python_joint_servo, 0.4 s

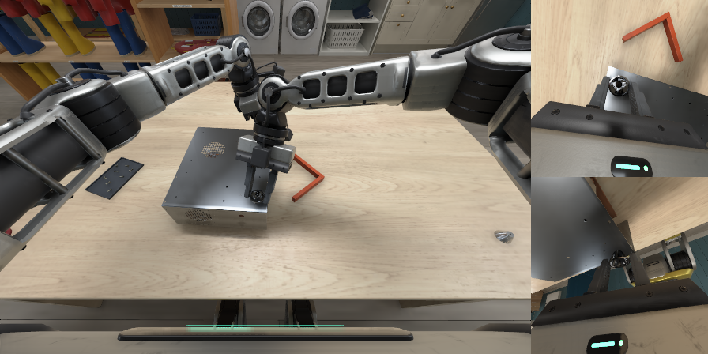R joints 92 15 -107 87 -53 75 82, 344 17 134, -51 19 -84, -34 -94 -1, 35. L joints 80 7 -79 47 -90 79 -52, 577 5 135, -1 -31 -95, -100 0 1, 35. Torso joints 391. Base. Head 0 52. Camera 115 0 496, 61 0 -79, 0 -100 0
right.servo_j([1.604, 0.254, -1.866, 1.513, -0.918, 1.314, 1.429])
right.gripper.move(0.035)
left.servo_j([1.395, 0.115, -1.374, 0.823, -1.572, 1.384, -0.903])
left.gripper.move(0.035)
torso.move(0.391)
base.move(0.000, 0.000, 0.000)
head.move(0.000, 0.916)

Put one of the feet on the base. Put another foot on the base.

right.servo_j([1.599, 0.250, -1.868, 1.513, -0.922, 1.307, 1.431])
right.gripper.move(0.032)
left.servo_j([1.390, 0.115, -1.376, 0.826, -1.574, 1.379, -0.900])
left.gripper.move(0.032)
